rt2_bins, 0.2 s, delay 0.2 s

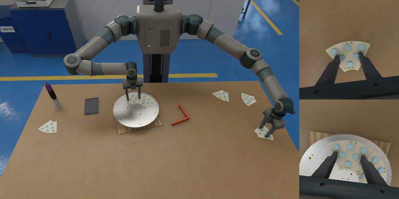R 393 -181 65, 0 0 -100, -22 98 0, 70. L 662 655 14, 0 -1 -100, 98 21 0, 57. Base. Camera 1363 -89 1109, -67 1 -74, 2 100 0

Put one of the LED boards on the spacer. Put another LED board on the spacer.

0 128 127 135 128 128 128 115 127 122 142 128 128 128 151 128 128 128
